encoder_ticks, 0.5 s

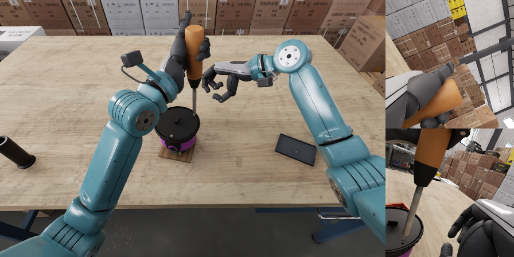R joints 60 16 -26 83 68 -74 -9, 606 -49 147, -9 44 -89, 69 68 26, 4, tips 18 33 106, 18 61 108, 7 43 74. L joints 37 0 -28 114 23 -33 104, 564 -53 330, 19 -92 34, -98 -15 13, 0, tips 65 -97 78, 20 -28 80, 5 -26 68. Torso joints 213. Base. Head 0 50. Camera 186 0 502, 64 0 -77, 0 -100 0
2726,2233,1752,2996,2821,1208,1949,4,18,33,106,18,61,108,7,43,74,2469,2054,1731,3343,2311,1669,3226,0,65,-97,78,20,-28,80,5,-26,68,213,0,0,2048,2049,2616

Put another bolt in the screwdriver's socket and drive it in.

2727,2260,1687,3113,2749,1204,1877,4,18,33,106,18,61,108,7,43,74,2472,2054,1732,3345,2311,1663,3226,0,65,-96,79,21,-29,69,5,-31,60,213,0,0,2048,2049,2616
